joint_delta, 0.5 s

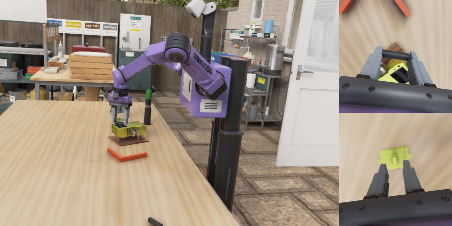R joints 126 61 37 111 -59 -77 -68, 463 -316 818, 0 1 -100, -78 -63 0, 30. L joints 134 30 41 109 -38 -71 -43, 470 151 895, 0 0 -100, 89 -45 0, 49. Torso joints 674. Base. Camera 514 1579 1320, -18 -95 -25, -98 17 7

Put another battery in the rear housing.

R499500500500499501500500 L405397626463472478307495 B500500500
